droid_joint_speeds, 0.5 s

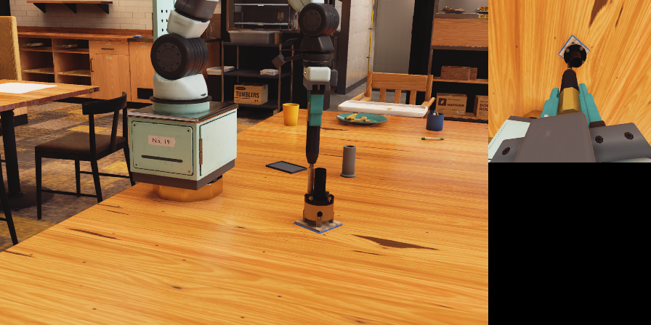R joints 1 19 -7 124 3 37 -33, 377 -79 253, 0 -1 -100, 38 -92 0, 30. Camera 705 -1314 498, -36 89 -27, 93 38 1

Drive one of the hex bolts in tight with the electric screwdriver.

[0.00, 0.01, 0.00, 0.00, 0.00, -0.01, 0.00, 1.00]
